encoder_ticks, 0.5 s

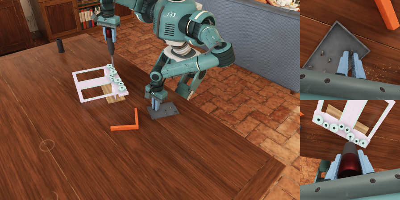R joints 112 25 -90 94 -69 98 47, 433 -72 1047, 0 0 -100, 39 -92 0, 38. L joints 100 56 -124 114 -95 64 63, 400 262 777, 0 0 -100, 10 -99 0, 10. Torso joints 321. Base. Camera 1015 897 1554, -52 -57 -64, -75 66 2
3325,2338,1027,3122,1264,3164,2588,38,3187,2684,633,3340,963,2778,2762,10,321,0,0,2048

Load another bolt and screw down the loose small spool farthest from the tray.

3327,2337,1028,3120,1265,3166,2588,28,3180,2679,632,3335,958,2772,2765,0,321,0,0,2048
